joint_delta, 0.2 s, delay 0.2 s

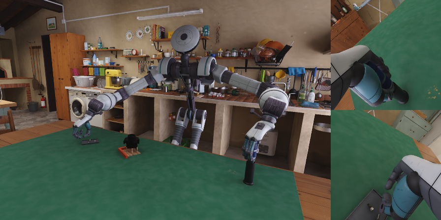R joints 61 50 -42 84 32 -63 49, 821 -457 40, 1 0 -100, 93 -37 1, 1, tips 24 42 133, 27 74 135, 9 54 93. L joints 61 70 -40 76 92 -53 -26, 735 628 143, -1 -2 -100, -94 34 0, 27, tips 21 -33 153, 34 -80 154, 9 -81 154. Torso joints 481. Base. Camera 1669 665 531, -86 -46 -21, -48 88 2

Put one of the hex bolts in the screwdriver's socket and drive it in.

R495465503523403369678501t500500500i500500500m500500500 L500499500499500502499485t502472491i497513496m499513495 B500500500
